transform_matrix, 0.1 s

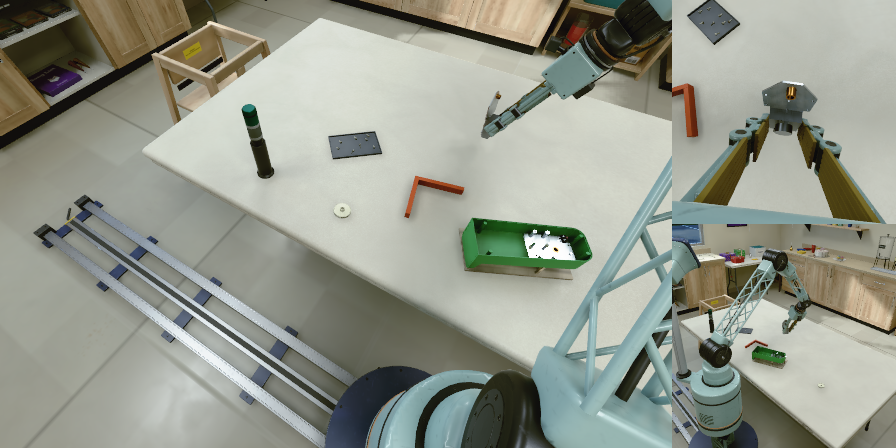R 785 -210 88, 15 42 -90, 77 -62 -15, 49. Base. Head 2 57. Camera 50 213 664, 55 2 -84, 4 -100 0
matrix: 0.616 0.772 0.155 0.785 0.668 -0.616 0.417 -0.210 0.418 -0.154 -0.896 0.088; gripper: 0.049
base: 0.000 0.000 0.000
head: 0.043 0.989

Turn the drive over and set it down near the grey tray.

matrix: 0.752 0.658 0.033 0.779 0.606 -0.710 0.360 -0.185 0.261 -0.250 -0.932 0.089; gripper: 0.039
